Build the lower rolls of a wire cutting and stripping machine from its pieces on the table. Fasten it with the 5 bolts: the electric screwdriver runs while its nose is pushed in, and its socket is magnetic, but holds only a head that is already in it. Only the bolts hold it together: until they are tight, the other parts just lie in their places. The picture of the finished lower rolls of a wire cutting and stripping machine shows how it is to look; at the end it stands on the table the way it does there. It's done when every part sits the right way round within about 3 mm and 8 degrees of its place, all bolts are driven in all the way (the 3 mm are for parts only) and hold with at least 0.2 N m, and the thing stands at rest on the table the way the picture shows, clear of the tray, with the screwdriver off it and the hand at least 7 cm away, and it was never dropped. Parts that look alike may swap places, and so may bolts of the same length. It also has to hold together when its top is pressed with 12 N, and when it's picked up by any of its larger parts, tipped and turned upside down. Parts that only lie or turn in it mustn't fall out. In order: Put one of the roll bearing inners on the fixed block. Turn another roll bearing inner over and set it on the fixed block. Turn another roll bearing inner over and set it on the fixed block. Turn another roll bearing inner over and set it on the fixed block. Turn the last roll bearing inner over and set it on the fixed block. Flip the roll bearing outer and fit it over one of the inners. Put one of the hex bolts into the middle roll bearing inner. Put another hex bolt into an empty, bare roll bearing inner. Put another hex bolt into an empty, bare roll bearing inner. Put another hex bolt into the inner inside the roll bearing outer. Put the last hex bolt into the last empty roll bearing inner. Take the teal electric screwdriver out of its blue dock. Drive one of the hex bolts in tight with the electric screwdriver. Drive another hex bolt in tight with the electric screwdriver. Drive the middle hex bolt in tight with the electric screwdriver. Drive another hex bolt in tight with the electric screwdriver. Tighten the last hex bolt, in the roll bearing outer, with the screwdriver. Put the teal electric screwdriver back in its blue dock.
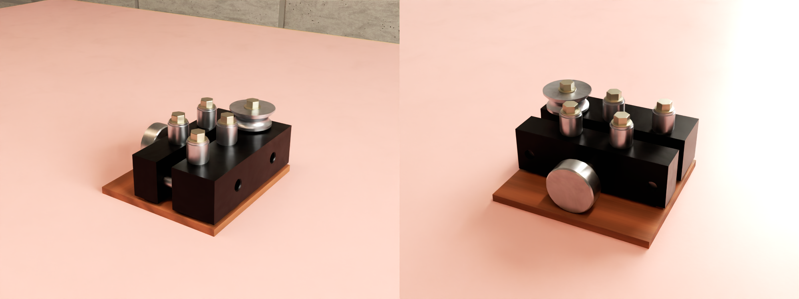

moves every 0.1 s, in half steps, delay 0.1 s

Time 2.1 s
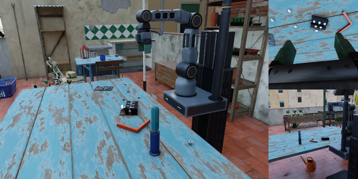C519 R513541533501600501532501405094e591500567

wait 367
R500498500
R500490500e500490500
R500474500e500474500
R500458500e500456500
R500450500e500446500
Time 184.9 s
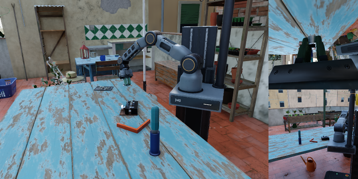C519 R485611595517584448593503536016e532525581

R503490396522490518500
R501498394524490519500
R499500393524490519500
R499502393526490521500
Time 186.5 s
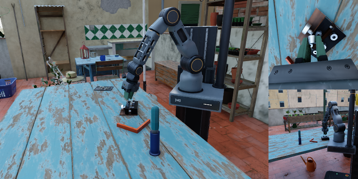C519 R486609520473596512573512567016e548494529

R498498427519492514500
R499500413522492516500
R501498401526490521500
R499496393526490521500
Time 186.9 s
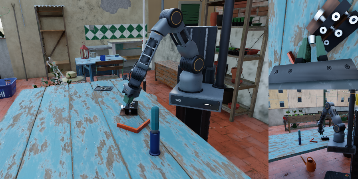C519 R486609504461589524568509573016e549496519

R497494393524490521500
R499500393524490519500
R501508396522490518500
R501524400520490516500
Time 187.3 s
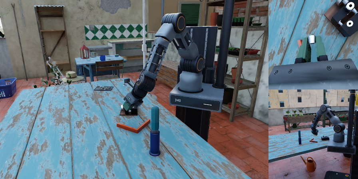C519 R486609481447577536561505579016e550502503

R502540412519492514500
R501554438515494512500
R500560466511494509500
R499550490506496505500
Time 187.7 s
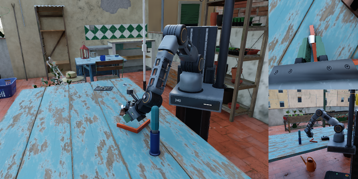C519 R486617465438566542556500583016e549516487

R500534500504498502500
R500516502
hold
hold
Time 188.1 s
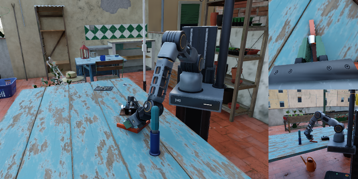C519 R486624465436564543555499583016e547522483

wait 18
R500504500
R500510500
R500514500
R500512500500502500500
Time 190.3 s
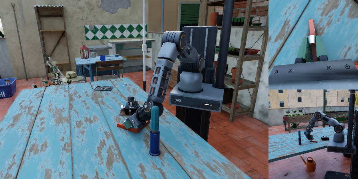C519 R486624465436564543555499583016e547523483

R500510500
R500508500500500500514
R500506502500500500505
hold
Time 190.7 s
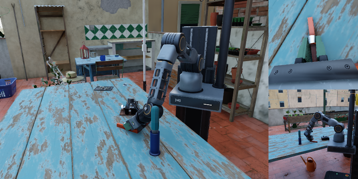C519 R486627465436564543556499583016e546525482

hold
hold
hold
hold
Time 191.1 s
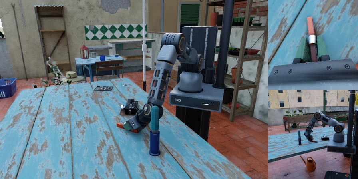C519 R486627465436564543556499583021e546525482

R498498498495500493500
R498498498490500485500
R498496502484500476500
R500496504481500472500
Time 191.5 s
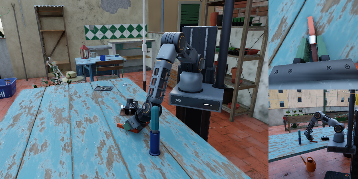C519 R486627465440568541556500583021e546523484

R498496502477500469500
R498496500477500467500
R498496502479500468500
R496496504479500468500
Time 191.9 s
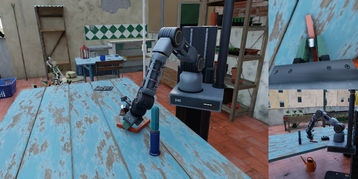C519 R486626466457585530556499583021e543518490

R496498504477500467500
R496498502477500467500
R498498502477500467500
R498500502479500470500
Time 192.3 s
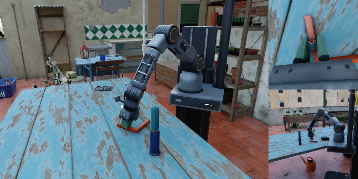C519 R485626466478596516556499583021e539516496

R498500502479500470500
R498500502477500467500
R498500502477500467500
R498500502477498467500
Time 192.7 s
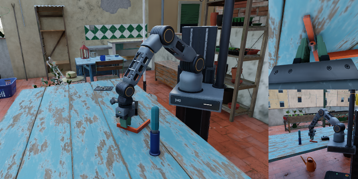C519 R485626466500600501556499583021e534517501

R498502502477498467500
R496502504477500467500
R498502504479500468500
R498500502477500469500
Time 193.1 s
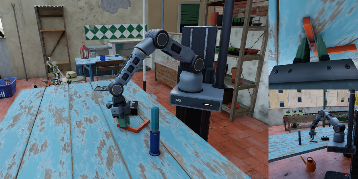C519 R484626467524596485556499583021e528522505

R498502502477500469500
R498502502479500470500
R498502500483500474500
R498502500486500480500
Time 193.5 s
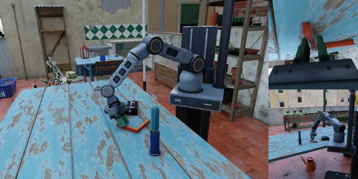C519 R484626467544585471555499583021e522530509

R500502500491500487500
R500502500495500489500
R500500500497500494500
hold
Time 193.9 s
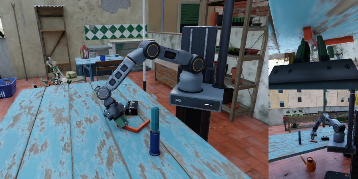C519 R484626467553577465555499583021e519536510

hold
R500500500500500502488
hold
R500500500500500500500
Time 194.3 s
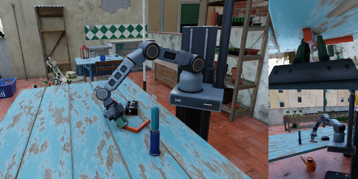C519 R484627467554576465555499583021e518536510

hold
hold
hold
hold
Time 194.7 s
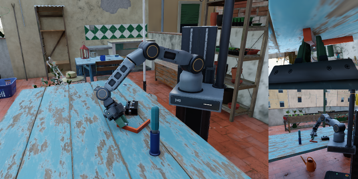C519 R484627467554576465555499583016e518536510

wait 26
R500498500
R500484500
R500466500
R503458510509504507500
R506462523521508514500
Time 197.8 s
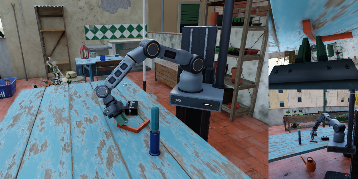C519 R484622468554577465556499583016e519534511

R507472533528512521500
R508482535530512521500
R508490535530510521500
R508492535530510521500
